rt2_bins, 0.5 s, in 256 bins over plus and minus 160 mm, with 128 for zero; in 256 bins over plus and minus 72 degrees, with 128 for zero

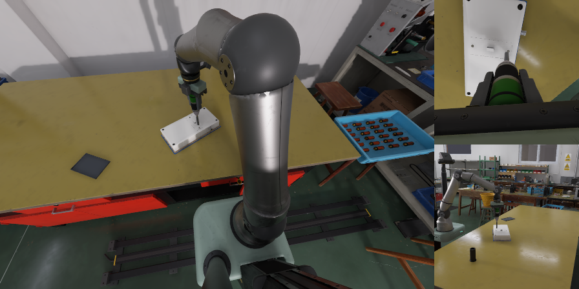R 516 153 207, 0 0 -100, -74 -67 0, 37. Base. Camera 2 139 643, 55 -9 -83, -16 -99 0

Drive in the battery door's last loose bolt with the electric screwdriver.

0 185 157 128 128 128 84 253 128 128 128
